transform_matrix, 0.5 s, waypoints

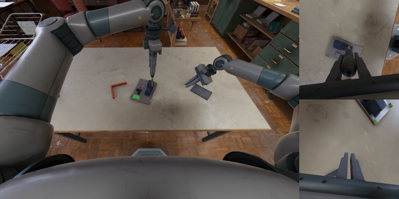R 625 -288 78, 17 41 -89, 91 27 30, 9. L 597 -22 265, 0 0 -100, -97 -23 0, 34. Base. Head -1 56. Camera 127 -3 645, 55 0 -84, -1 -100 0
right matrix: -0.369 0.913 0.173 0.625 0.869 0.273 0.412 -0.288 0.329 0.302 -0.894 0.078; gripper: 0.009
left matrix: 0.225 -0.974 0.004 0.597 -0.974 -0.225 -0.001 -0.022 0.002 -0.004 -1.000 0.265; gripper: 0.034
base: 0.000 0.000 0.000
head: -0.009 0.986

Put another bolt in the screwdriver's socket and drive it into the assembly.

right matrix: -0.570 0.792 0.218 0.648 0.821 0.560 0.113 -0.342 -0.033 0.244 -0.969 0.077
left matrix: 0.226 -0.974 -0.002 0.605 -0.974 -0.226 0.003 0.074 -0.003 0.001 -1.000 0.243; gripper: 0.024
head: -0.011 0.986
